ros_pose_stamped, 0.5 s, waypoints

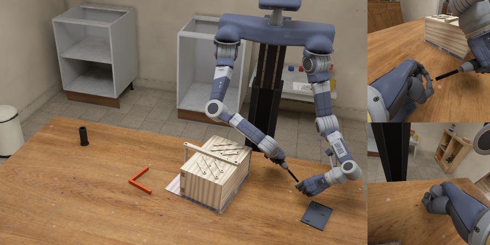R 294 77 60, -21 -21 -96, -79 62 4, 0, tips 35 64 103, 20 38 67, 5 37 67, -9 33 63, -22 31 61. L 444 228 66, -44 -44 -78, -71 71 0, 0, tips 19 -39 106, 20 -51 108, 6 -45 64, -10 -42 57, -21 -41 52. Base. Camera 1864 80 1230, -81 -23 -53, -28 96 2
right_pose: {position: {x: 0.2938, y: 0.0766, z: 0.0599}, orientation: {x: 0.435, y: -0.888, z: 0.048, w: 0.140}}
right_gripper: {position: 0.0000}
right_thumb: {thumb_x: 0.0350, thumb_y: 0.0641, thumb_z: 0.1026}
right_index: {index_x: 0.0202, index_y: 0.0383, index_z: 0.0670}
right_middle: {middle_x: 0.0054, middle_y: 0.0369, middle_z: 0.0672}
right_ring: {ring_x: -0.0092, ring_y: 0.0330, ring_z: 0.0629}
right_little: {little_x: -0.0220, little_y: 0.0311, little_z: 0.0605}
left_pose: {position: {x: 0.4439, y: 0.2276, z: 0.0657}, orientation: {x: 0.362, y: -0.871, z: 0.127, w: 0.307}}
left_gripper: {position: 0.0000}
left_thumb: {thumb_x: 0.0187, thumb_y: -0.0386, thumb_z: 0.1057}
left_index: {index_x: 0.0196, index_y: -0.0511, index_z: 0.1075}
left_middle: {middle_x: 0.0064, middle_y: -0.0449, middle_z: 0.0640}
left_ring: {ring_x: -0.0097, ring_y: -0.0422, ring_z: 0.0572}
left_little: {little_x: -0.0214, little_y: -0.0412, little_z: 0.0521}
base: {forward: 0.0000, left: 0.0000, turn_left: 0.000}

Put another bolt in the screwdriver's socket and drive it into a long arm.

right_pose: {position: {x: 0.2940, y: 0.0769, z: 0.0607}, orientation: {x: 0.434, y: -0.889, z: 0.052, w: 0.139}}
right_thumb: {thumb_x: 0.0341, thumb_y: 0.0644, thumb_z: 0.1022}
right_index: {index_x: 0.0210, index_y: 0.0450, index_z: 0.0591}
right_middle: {middle_x: 0.0054, middle_y: 0.0446, middle_z: 0.0601}
right_ring: {ring_x: -0.0107, ring_y: 0.0428, ring_z: 0.0531}
right_little: {little_x: -0.0221, little_y: 0.0420, little_z: 0.0466}
left_pose: {position: {x: 0.4380, y: 0.2227, z: 0.0692}, orientation: {x: 0.322, y: -0.888, z: 0.161, w: 0.287}}
left_thumb: {thumb_x: 0.0181, thumb_y: -0.0411, thumb_z: 0.1048}
left_index: {index_x: 0.0200, index_y: -0.0483, index_z: 0.1059}
left_middle: {middle_x: 0.0064, middle_y: -0.0450, middle_z: 0.0640}
left_ring: {ring_x: -0.0098, ring_y: -0.0424, ring_z: 0.0570}
left_little: {little_x: -0.0210, little_y: -0.0408, little_z: 0.0522}
base: {forward: 0.0000, left: 0.0008, turn_left: 0.000}
